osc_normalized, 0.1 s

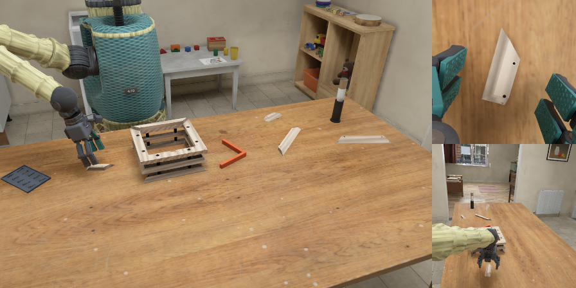R 631 -200 60, 7 25 -96, 96 -29 0, 84. Base. Camera 1810 -151 816, -79 28 -54, 33 94 1

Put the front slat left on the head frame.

[0.000, 0.000, -0.019, 0.000, 0.000, 0.000, -0.30, 0.000, 0.000, 0.000]
